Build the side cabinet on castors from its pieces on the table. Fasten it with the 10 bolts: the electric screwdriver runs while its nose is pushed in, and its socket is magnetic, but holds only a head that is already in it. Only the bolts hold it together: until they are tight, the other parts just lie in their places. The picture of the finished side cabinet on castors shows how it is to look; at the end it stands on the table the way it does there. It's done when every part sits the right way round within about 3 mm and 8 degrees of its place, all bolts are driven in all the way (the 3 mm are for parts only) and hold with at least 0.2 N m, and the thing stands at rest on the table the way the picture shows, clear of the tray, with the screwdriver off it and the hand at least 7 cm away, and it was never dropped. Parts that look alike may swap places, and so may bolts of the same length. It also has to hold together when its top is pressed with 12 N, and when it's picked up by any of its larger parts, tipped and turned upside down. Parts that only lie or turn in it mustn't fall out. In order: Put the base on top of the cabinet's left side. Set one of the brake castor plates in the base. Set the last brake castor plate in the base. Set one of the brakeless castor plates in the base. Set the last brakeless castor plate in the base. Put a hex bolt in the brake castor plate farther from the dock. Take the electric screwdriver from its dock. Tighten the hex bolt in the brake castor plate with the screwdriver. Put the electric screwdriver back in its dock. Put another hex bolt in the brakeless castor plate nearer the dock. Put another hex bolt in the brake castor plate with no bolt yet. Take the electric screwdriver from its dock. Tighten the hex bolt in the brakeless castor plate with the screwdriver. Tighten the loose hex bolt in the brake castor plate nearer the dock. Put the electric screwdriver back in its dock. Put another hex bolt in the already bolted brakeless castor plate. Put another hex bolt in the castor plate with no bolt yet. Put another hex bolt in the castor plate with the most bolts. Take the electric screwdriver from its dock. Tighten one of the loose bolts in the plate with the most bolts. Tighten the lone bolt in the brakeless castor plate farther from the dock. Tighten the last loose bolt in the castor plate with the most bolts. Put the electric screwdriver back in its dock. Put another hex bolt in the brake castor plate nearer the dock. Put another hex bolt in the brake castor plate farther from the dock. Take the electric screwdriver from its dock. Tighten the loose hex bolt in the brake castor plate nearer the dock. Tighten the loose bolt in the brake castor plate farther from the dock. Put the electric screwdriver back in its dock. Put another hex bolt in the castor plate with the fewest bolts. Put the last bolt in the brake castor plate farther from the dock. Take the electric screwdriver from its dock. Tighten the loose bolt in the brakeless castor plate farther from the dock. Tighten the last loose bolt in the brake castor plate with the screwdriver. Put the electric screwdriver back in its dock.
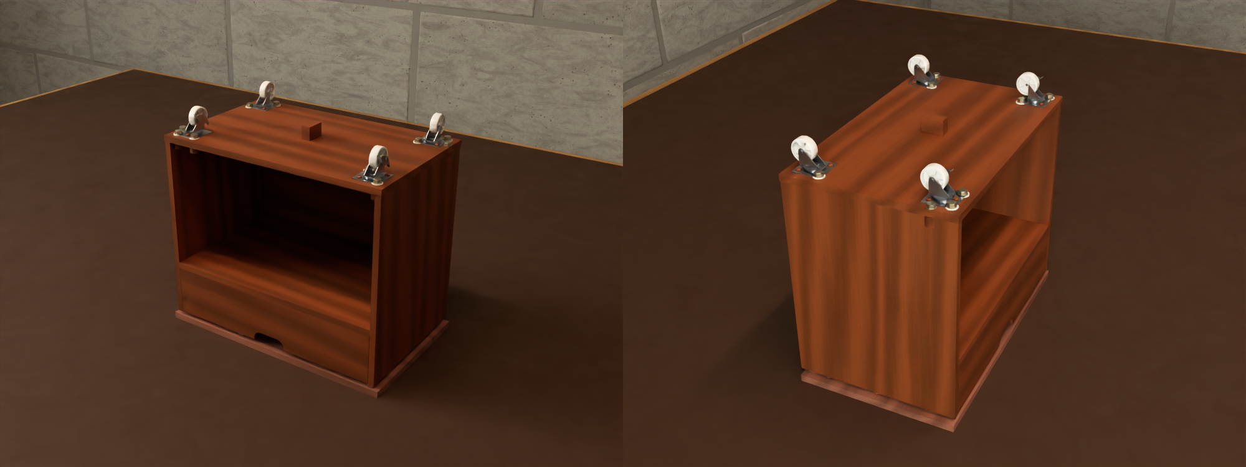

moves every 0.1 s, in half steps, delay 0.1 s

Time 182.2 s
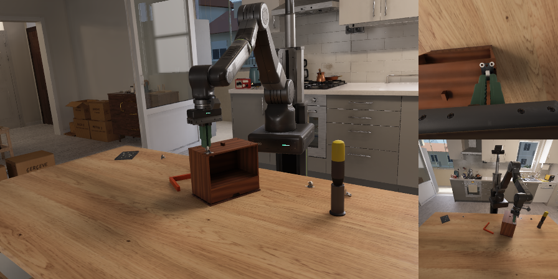C512 R492570541498600499414498449005e544463601

hold
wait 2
R502500501
hold
hold
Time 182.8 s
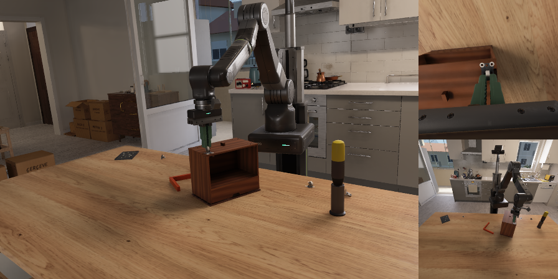C512 R493571541498600499414498449005e544463601

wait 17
R502498501500500500514
R502498501500500500509
hold
hold
hold
